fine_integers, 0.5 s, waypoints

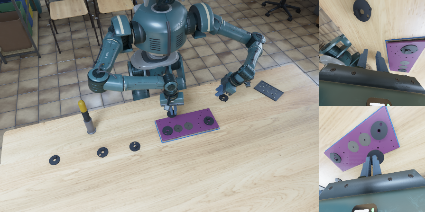R 391 -49 97, 5 13 -99, -32 -94 -14, 7. L 342 222 107, -34 -34 -88, 84 -52 -13, 24. Base. Camera 1074 -352 1031, -61 20 -77, 31 95 1
39150,-4925,9663,-29668,4887,-423,654,34179,22226,10695,25323,14617,-7288,2410,0,0,0

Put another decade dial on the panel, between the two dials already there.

39449,-5488,4792,-31438,457,56,5,31140,28205,6585,23191,21117,-507,2410,8,2,0
